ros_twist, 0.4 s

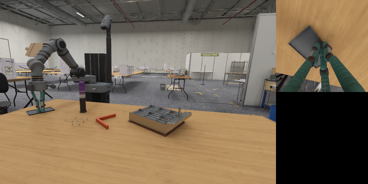R 584 -50 780, 2 3 -100, 42 91 4, 14. Base. Camera 1300 749 1086, -96 -18 -19, -19 98 2

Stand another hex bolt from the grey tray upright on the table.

twist: {linear: {x: -0.005, y: -0.014, z: -0.006}, angular: {x: 0.00, y: 0.00, z: 0.00}}
gripper: {position: 0.014}
cmd_vel: {linear: {x: 0.000, y: 0.000}, angular: {z: 0.000}}
